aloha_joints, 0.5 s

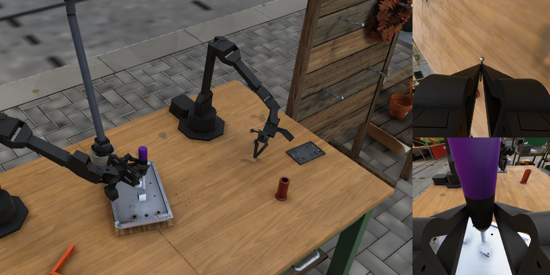R joints 45 12 107 90 47 68, 311 -9 958, -9 94 -33, 100 10 1, 31. L joints -17 5 119 44 61 -11, 423 451 853, 22 -57 -79, -42 67 -61, 2. Camera 1455 -764 2194, -58 52 -63, 63 77 7
[-0.298, 0.083, 2.084, 0.773, 1.070, -0.195, 0.03, 0.787, 0.201, 1.872, 1.568, 0.814, 1.186, 0.47]

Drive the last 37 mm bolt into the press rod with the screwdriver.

[-0.168, 0.121, 2.118, 0.979, 1.192, -0.047, 0.00, 0.785, 0.202, 1.878, 1.575, 0.818, 1.171, 0.32]
